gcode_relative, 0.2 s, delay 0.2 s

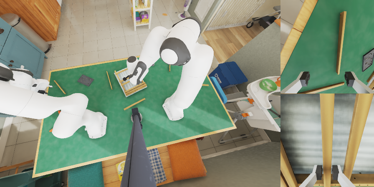R 382 -48 55, 0 1 -100, 96 27 0, 19. L 419 773 72, 21 -33 -92, 50 -77 39, 70. Camera -105 -11 887, 35 -7 -93, -21 -98 0

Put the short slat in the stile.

T1 G91 G1 X-0.2 Y-0.6 Z9.1 A0.0 B0.0 C0.0 S34.4
